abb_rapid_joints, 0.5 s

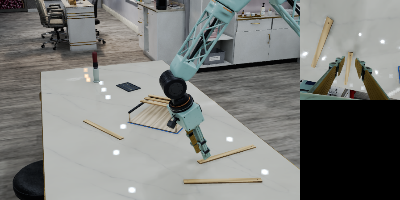R joints 17 40 109 -13 54 -16, 595 -232 57, -40 -7 -91, 17 -99 0, 46. Torso joints 8. Base. Camera 1142 904 786, -26 -89 -38, -96 29 -1
MoveAbsJ [16.6,39.9,109.0,-12.9,53.9,-16.5], vmax, fine, tool0;
g_MoveTo 45.8;
Set_torso [7.5];
Set_base [0.0,0.0,0.0];

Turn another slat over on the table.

MoveAbsJ [16.4,41.8,109.3,-13.2,51.9,-15.7], vmax, fine, tool0;
g_MoveTo 35.7;
Set_base [0.0,-0.2,0.0];
